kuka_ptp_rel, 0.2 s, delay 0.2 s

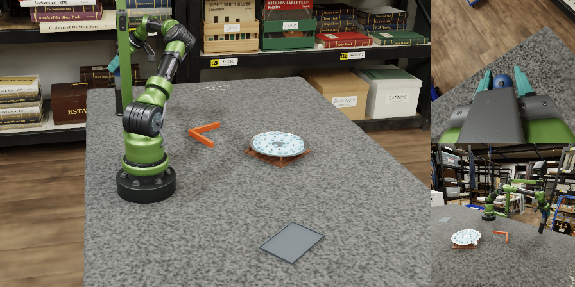R joints -54 57 61 63 -31 70 -81, -54 596 951, -59 28 -75, 42 91 0, 48. Camera -90 -1337 1534, 19 88 -43, 98 -21 1

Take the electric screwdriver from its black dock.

PTP_REL {A1 0.07, A2 -0.02, A3 0.01, A4 -0.04, A5 -0.01, A6 0.12, A7 -0.09}
